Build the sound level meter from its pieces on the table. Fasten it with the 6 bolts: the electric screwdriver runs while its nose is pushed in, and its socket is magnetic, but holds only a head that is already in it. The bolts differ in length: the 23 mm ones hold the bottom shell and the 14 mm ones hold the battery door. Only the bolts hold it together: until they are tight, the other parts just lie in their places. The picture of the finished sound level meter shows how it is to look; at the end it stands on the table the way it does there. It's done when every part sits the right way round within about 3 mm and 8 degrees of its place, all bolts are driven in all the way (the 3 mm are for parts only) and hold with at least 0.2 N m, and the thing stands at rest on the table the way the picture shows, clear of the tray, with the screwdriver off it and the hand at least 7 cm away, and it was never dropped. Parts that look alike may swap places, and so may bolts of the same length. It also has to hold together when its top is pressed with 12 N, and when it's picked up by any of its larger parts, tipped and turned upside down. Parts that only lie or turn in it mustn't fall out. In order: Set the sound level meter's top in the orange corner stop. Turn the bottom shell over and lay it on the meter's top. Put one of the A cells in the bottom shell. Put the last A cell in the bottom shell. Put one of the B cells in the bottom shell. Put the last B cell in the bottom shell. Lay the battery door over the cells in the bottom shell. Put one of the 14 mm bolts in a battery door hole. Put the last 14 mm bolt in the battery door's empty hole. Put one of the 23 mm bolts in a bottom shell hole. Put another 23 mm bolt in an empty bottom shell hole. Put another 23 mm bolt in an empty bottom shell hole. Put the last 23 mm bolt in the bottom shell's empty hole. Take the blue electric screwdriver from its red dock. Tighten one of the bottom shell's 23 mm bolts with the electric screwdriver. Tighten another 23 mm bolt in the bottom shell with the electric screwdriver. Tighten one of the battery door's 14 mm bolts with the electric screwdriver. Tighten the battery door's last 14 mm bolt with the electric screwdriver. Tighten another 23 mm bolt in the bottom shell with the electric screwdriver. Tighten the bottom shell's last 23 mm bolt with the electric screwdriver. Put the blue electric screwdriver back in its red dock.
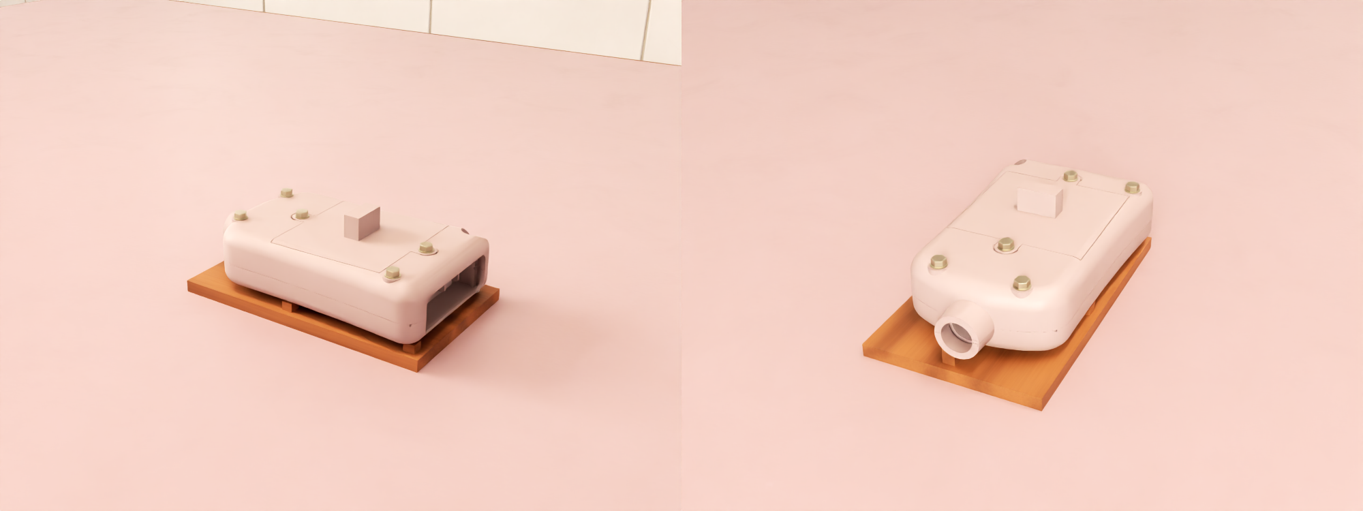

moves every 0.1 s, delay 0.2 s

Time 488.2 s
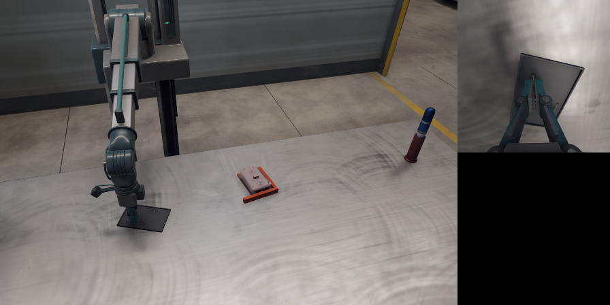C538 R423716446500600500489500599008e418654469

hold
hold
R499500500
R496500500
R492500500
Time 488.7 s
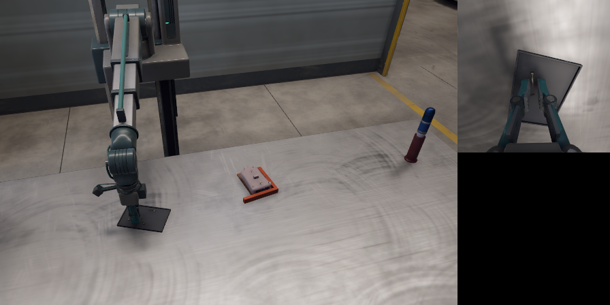C538 R423716446500600500489500599012e419654469

R489500500
R487500499
R486500499
R487500499
R491500500
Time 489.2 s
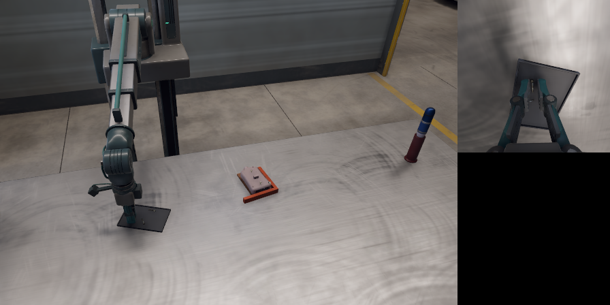C538 R419716445500600500489500599012e415654469

R495500500
hold
R499500499500500500488
hold
hold
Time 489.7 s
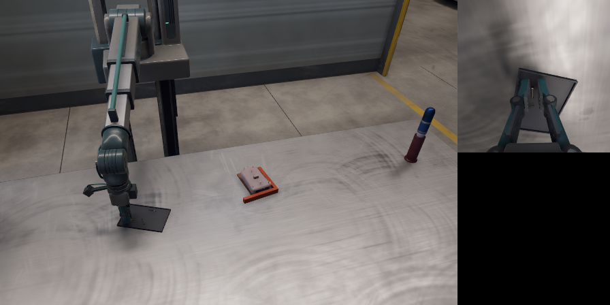C538 R416716445500600500489500599012e413654469

hold
hold
hold
hold
hold
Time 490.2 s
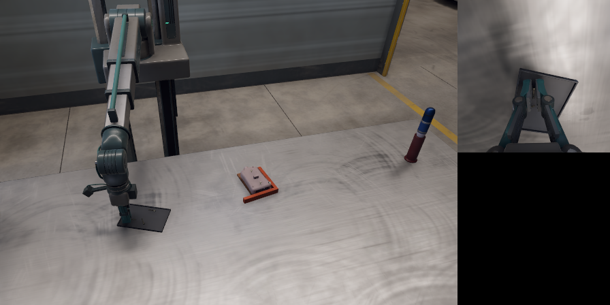C538 R416716445500600500489500599006e413654469

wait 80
R500498500
R500489500
R501479501
R504471501500505501500
R509469502500512502500
R514476503501518503500
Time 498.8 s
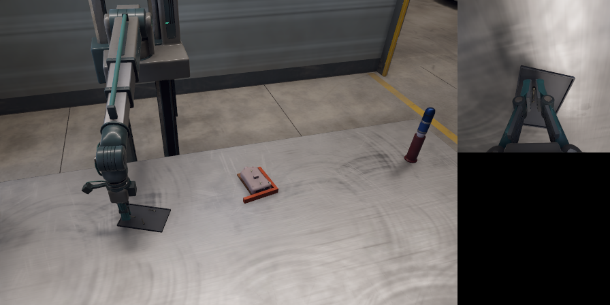C538 R416711445500600500490500600006e413649469

R518484504501522504500
R520491505501523504500
R520493505501524504500
R520494506502523504500
R520495505502524504500
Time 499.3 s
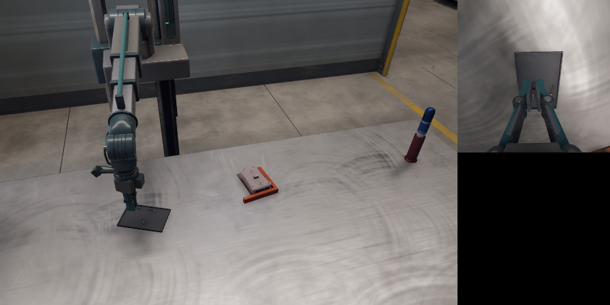C538 R424703447494600502521499598006e422642470

R520496505502524503500
R520497505502524503500
R519498506503523503500
R519498506503523503500
R519498506503523503500
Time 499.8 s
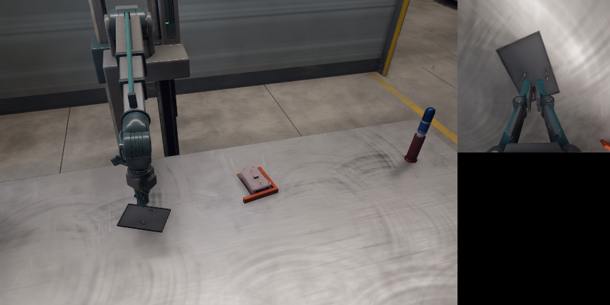C538 R432701449491599508554498584006e431641469

R519498506503524502500
R519498507504524502500
R520498506504524502500
R520498507504523502500
R520497507505523502500
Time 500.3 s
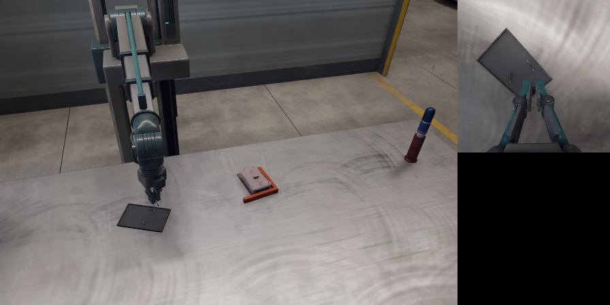C538 R440701452491598516580498560006e438641467

R521497507505523502500
R521497506506523502500
R522497506506523501500
R523497507507523501500
R524497508507523500500
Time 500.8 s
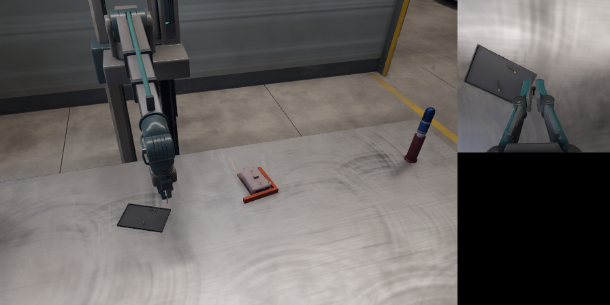C538 R449699455495596526596497529006e444641464

R525497508508523500500
R526497507509522499500
R527497507510522499500
R528497507511521498500
R529497508512521497500
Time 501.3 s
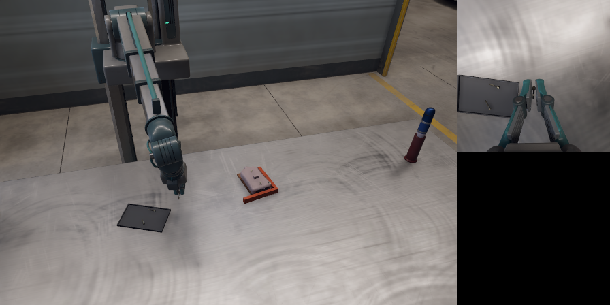C538 R460698458505592538600496495006e449641461

R530496508512520496500
R531496509513519495500
R533495510514518494500
R535495510515517493500
R536495510516515492500
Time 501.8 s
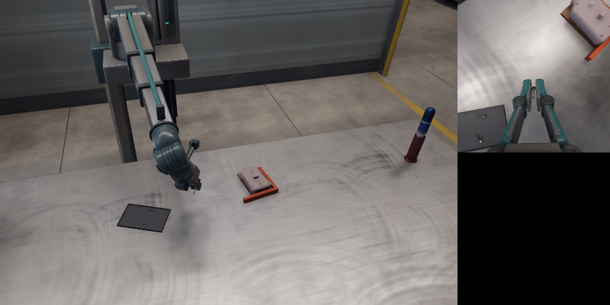C538 R473697462523583550594495465006e452645458

R537496510517513490500
R537496510517511488500
R537495510518510487500
R537494511518508487500
R536494511518507486500
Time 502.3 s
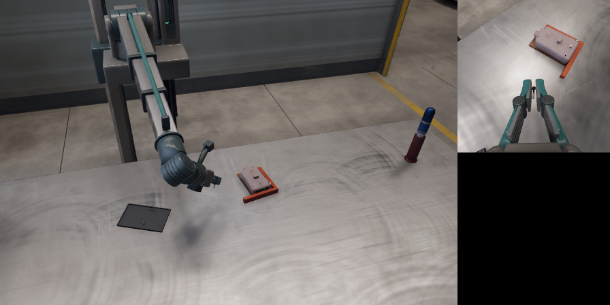C538 R489695467544564563584494446006e455652455

R536496511518506485500
R536497510518507485500
R537499509517507485500
R537501509516506484500
R534508509515506485500
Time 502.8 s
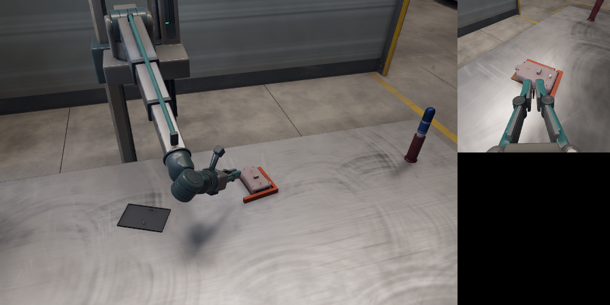C538 R504693472561535571577493437006e461665454

R529517508513505486500
R519525505509504491500
R510528502
R503521500
hold
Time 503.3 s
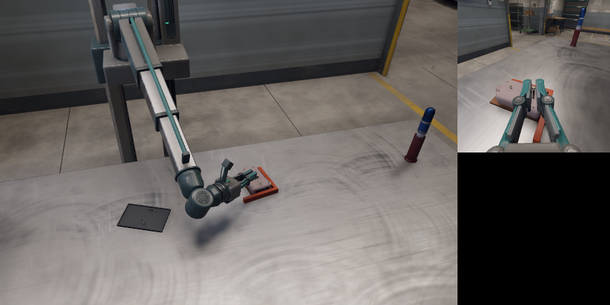C538 R516700475570511570571492430006e466684456

hold
R500501500
hold
hold
hold
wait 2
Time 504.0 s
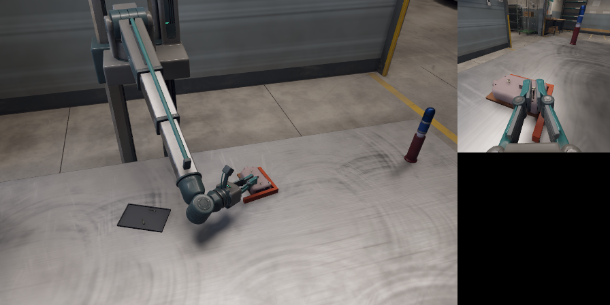C538 R516703475570511570571492430006e466686456

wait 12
R500502500
R500504500500500501500
R500505501
R500506501
R500505500
hold
R500503499
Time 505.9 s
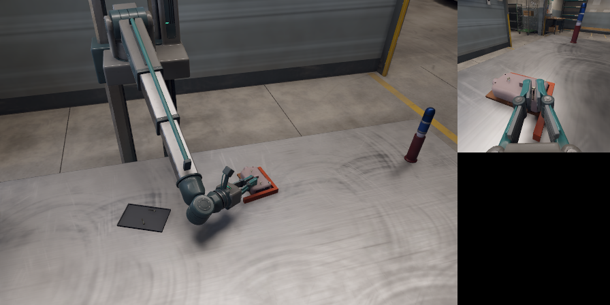C538 R516704475570512570571492430006e466688457

hold
R500502500
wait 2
R499502500500500501500
hold
R499502499
R500502499
R501501499
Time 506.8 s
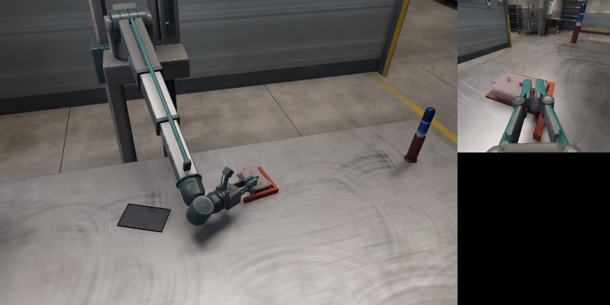C538 R516704475570511570571492430006e466688456

hold
R502500501
R501501501
R500502502
R499502501
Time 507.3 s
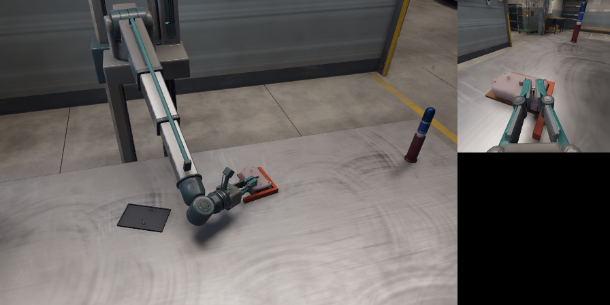C538 R516705475570512570571493430006e467688456

R498502501
hold
R499502499
hold
R501502499
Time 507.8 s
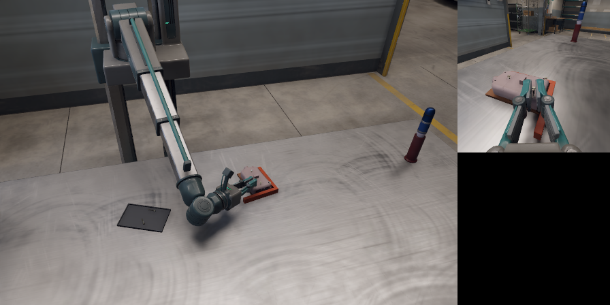C538 R516706475570512570571493430006e466689457

hold
R501502500
hold
hold
hold
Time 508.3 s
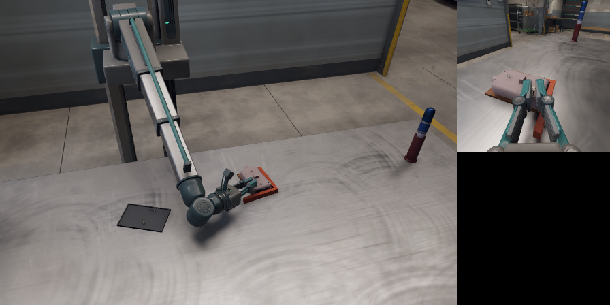C538 R516706475570512570571493430006e466689456

hold
hold
hold
hold
R500501500
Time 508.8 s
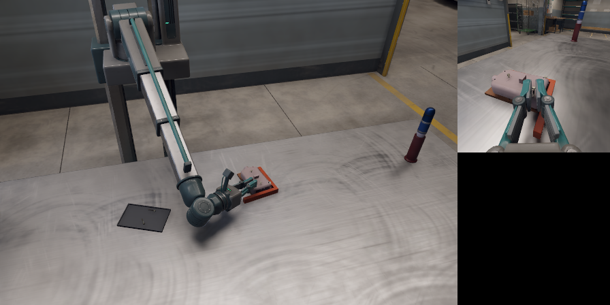C538 R516706475570512570571493430006e466689456

R500503500
R500505500
R500506500
R500505500
hold
hold
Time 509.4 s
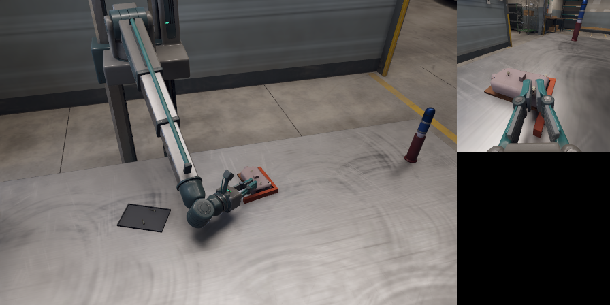C538 R516708475570512570571493430006e466691456

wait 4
R500500500500500500514
R500500500500500500510
hold
hold
R500499500
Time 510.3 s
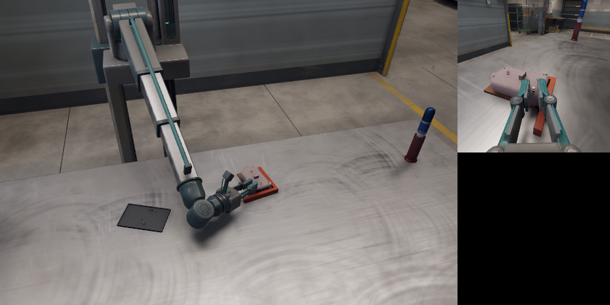C538 R516708475570512570571493430021e466691456

R498493498
R497487497
R497488497
hold
hold
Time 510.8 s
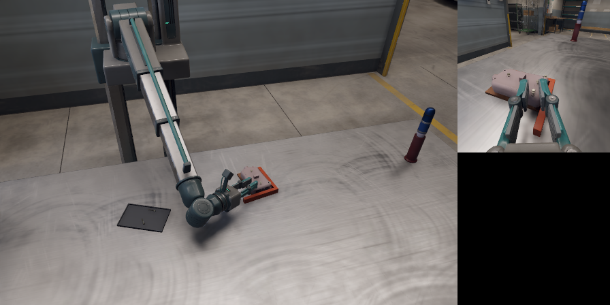C538 R515705474570512570571493430016e466688456

hold
hold
hold
hold
hold
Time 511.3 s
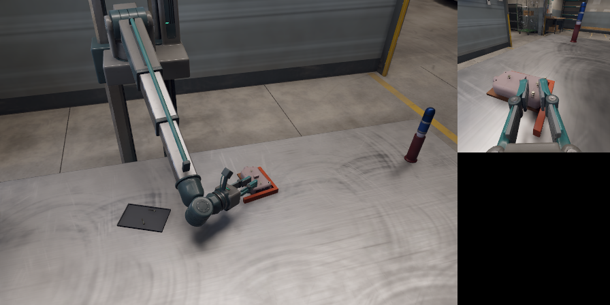C538 R515705474570512570571493430016e466688456

hold
hold
hold
hold
hold
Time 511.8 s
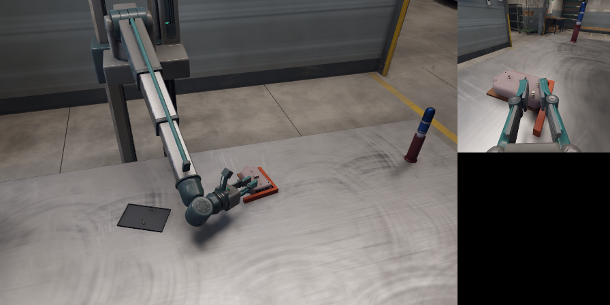C538 R515705474570512570571493430016e466688456

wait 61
R500497500
R501490500
R501483501
R500479501
R499481501
hold
R500495500
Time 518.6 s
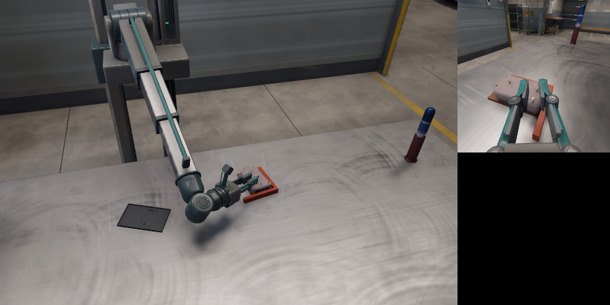C538 R515699474570512570571493430016e466682456

hold
hold
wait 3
B500506500
B500517500
B500532500
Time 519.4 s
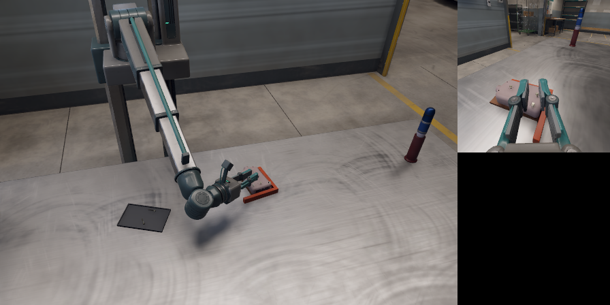C538 R515697474570512570571493430016e466681456

B500545500
B500555500
B500561500
B500563500
B500561500
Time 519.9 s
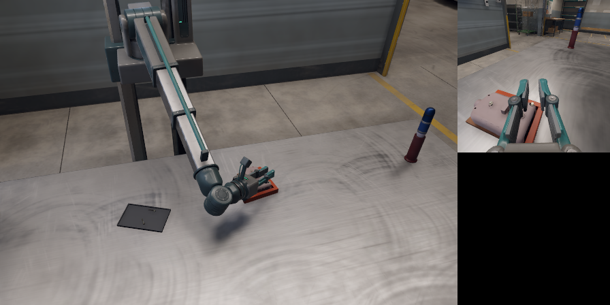C538 R535697480570512570571493430016e489681462

B500555500
B500545500
B500533500
B500518500
hold
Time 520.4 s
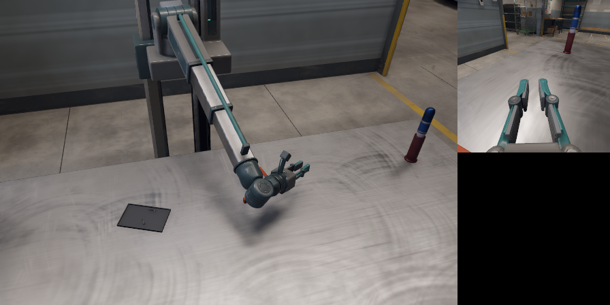C538 R563697487570512570571493430016e515681469

hold
hold
hold
hold
hold
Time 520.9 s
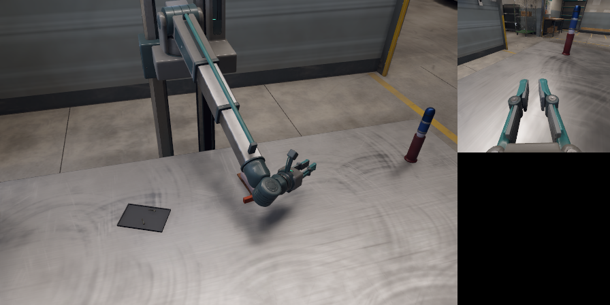C538 R565697488570512570571493430016e516681470

hold
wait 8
R497492499499501501500
R492483498499503502500
R481478494496508504500
R470481490494513507504
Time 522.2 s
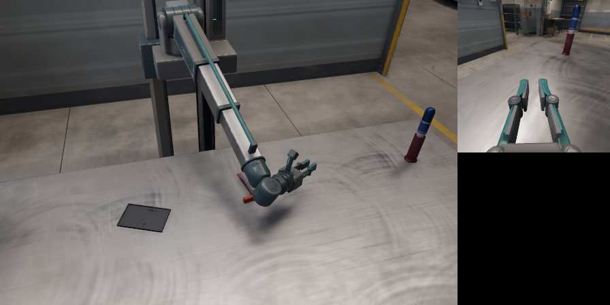C538 R565696488570513570571493430016e515679470

R460487486493517510500
R456492484493519512500
R454498483493520513500
R453501483493520513500
R453502483494520513500
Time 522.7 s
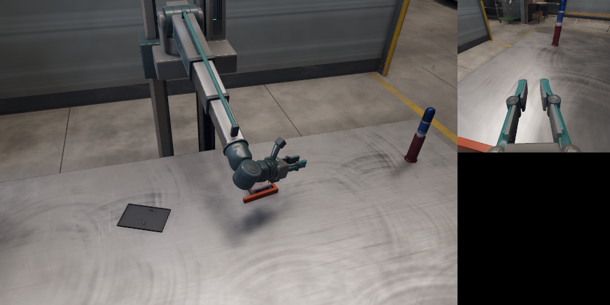C538 R551690482581528552556494417020e495665477

R452502484495520514500
R452503484496520514500
R452504484496520514500
R451505484497520514500
R451505484498520515500
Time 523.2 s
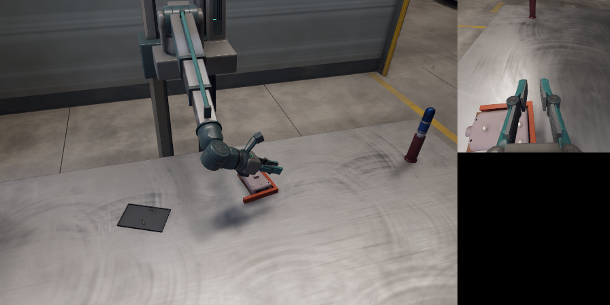C538 R530691475585548524530496405020e476656486

R452505485499520515500
R453505485500520515500
R453504485501520515500
R452504483501519515504
R452504483502519515500
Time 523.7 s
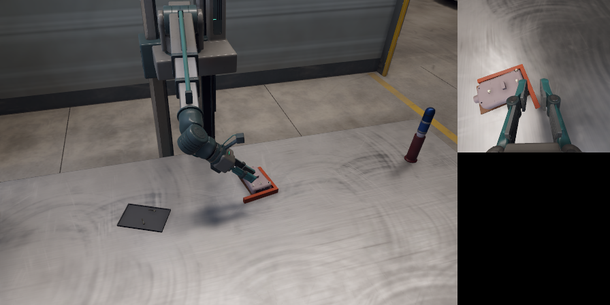C538 R509693468576565499501497400020e463649494

R451505483503519515500
R452506484504520514500
R452505484504520514500
R452504484505520514500
R453503485506519514500
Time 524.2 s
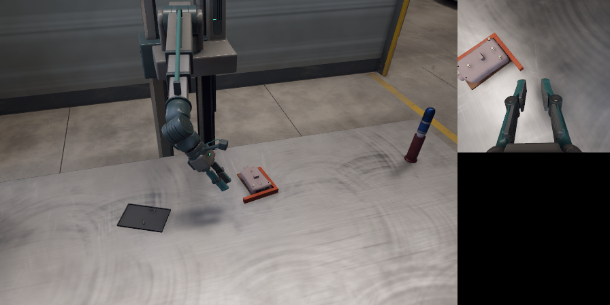C538 R488695461557580483473498404024e454643495

R453504486507519513500
R453504486508519513500
R453505486508519512500
R453505486509519512500
R454507486509518511500
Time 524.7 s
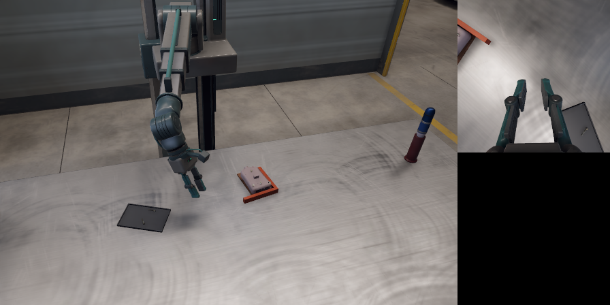C538 R468696454534591478447499415024e448640491

R455507486510517510500
R457509487510517509500
R459510488510517508504
R461512489509516508500
R462513489509515507500
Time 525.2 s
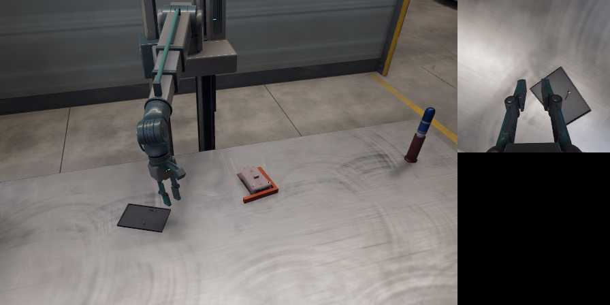C538 R448699448515598485426501432024e441640480

R462515490509514506497
R465518491509513505500
R473522493507510504500
R482525495505507503500
R491520498503504502500
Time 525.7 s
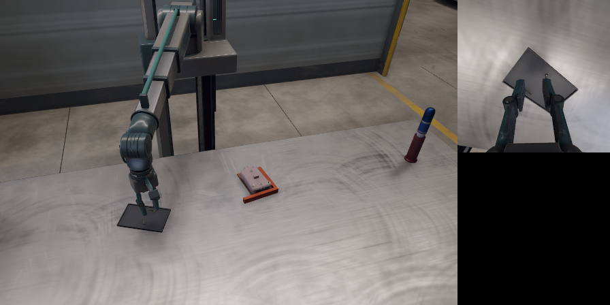C538 R432706444503600497414501450027e433646469

R497512499
hold
hold
hold
hold
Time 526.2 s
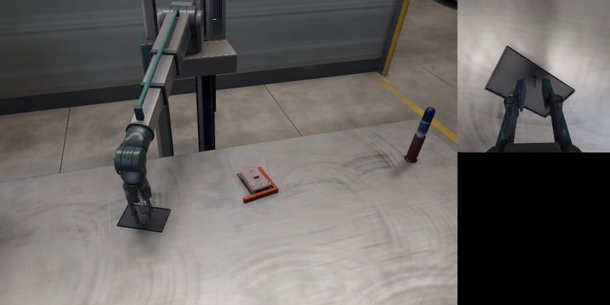C538 R429712443501600500411501454026e431650467

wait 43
R499501500500500500485
R499503500500501500500
R498505500
R498506500
R499506500500501500500
R499506500
R500506500
